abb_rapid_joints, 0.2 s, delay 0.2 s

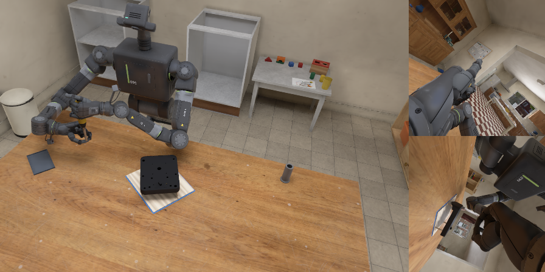R joints 33 38 -25 91 126 -87 -160, 429 -114 162, 36 91 -20, -93 37 0, 0, tips 18 40 107, 19 51 108, 7 45 62, -10 43 56, -22 42 51. L joints 43 7 -50 115 16 -30 108, 419 -178 369, -8 -99 11, -98 6 -19, 0, tips 66 -95 79, 21 -34 65, 6 -30 59, -11 -27 54, -29 -43 71. Torso joints 265. Base. Camera 1317 625 1126, -75 -17 -65, -27 96 7
T_ROB_R: MoveAbsJ [32.9,38.0,-25.3,90.9,125.6,-87.5,-159.8], vmax, fine, tool0;
T_ROB_R: g_MoveTo 0.0;
T_ROB_R: Set_thumb [17.6,39.8,106.9];
T_ROB_R: Set_index [19.1,51.4,108.3];
T_ROB_R: Set_middle [6.7,44.6,62.5];
T_ROB_R: Set_ring [-9.9,42.5,55.9];
T_ROB_R: Set_little [-21.9,41.6,50.7];
T_ROB_L: MoveAbsJ [42.6,7.3,-49.8,115.0,15.6,-30.0,107.7], vmax, fine, tool0;
T_ROB_L: g_MoveTo 0.0;
T_ROB_L: Set_thumb [65.6,-95.1,79.3];
T_ROB_L: Set_index [21.4,-34.2,64.6];
T_ROB_L: Set_middle [5.6,-30.2,59.0];
T_ROB_L: Set_ring [-11.1,-26.8,53.6];
T_ROB_L: Set_little [-28.7,-42.9,71.4];
Set_torso [265.1];
Set_base [0.0,0.0,0.0];

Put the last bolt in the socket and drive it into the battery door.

T_ROB_R: MoveAbsJ [33.5,37.7,-25.6,90.0,125.6,-88.6,-160.4], vmax, fine, tool0;
T_ROB_R: Set_thumb [19.1,54.9,97.6];
T_ROB_R: Set_index [23.1,35.8,96.0];
T_ROB_R: Set_ring [-10.3,43.2,56.3];
T_ROB_R: Set_little [-21.6,41.6,50.7];
T_ROB_L: MoveAbsJ [42.7,7.4,-50.0,114.9,15.6,-29.6,107.5], vmax, fine, tool0;
T_ROB_L: g_MoveTo 0.5;
T_ROB_L: Set_thumb [63.9,-95.7,79.5];
T_ROB_L: Set_index [21.5,-34.9,62.1];
T_ROB_L: Set_middle [5.5,-32.7,57.5];
T_ROB_L: Set_ring [-11.4,-28.5,51.0];
T_ROB_L: Set_little [-28.8,-42.7,69.8];
